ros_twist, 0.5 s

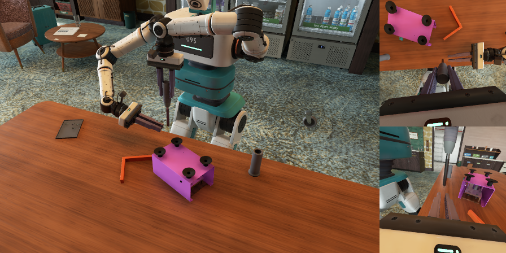R 340 -40 84, -25 93 -26, 97 24 -4, 13. L 331 4 264, 0 -1 -100, 26 -97 1, 32. Base. Camera 1131 640 837, -68 -44 -59, -55 83 0

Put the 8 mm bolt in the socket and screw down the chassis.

right_twist: {linear: {x: 0.062, y: -0.197, z: 0.005}, angular: {x: -0.72, y: 0.62, z: -0.34}}
right_gripper: {position: 0.013}
left_twist: {linear: {x: 0.090, y: 0.126, z: 0.096}, angular: {x: 0.00, y: 0.00, z: 0.00}}
left_gripper: {position: 0.022}
cmd_vel: {linear: {x: 0.000, y: 0.000}, angular: {z: 0.000}}
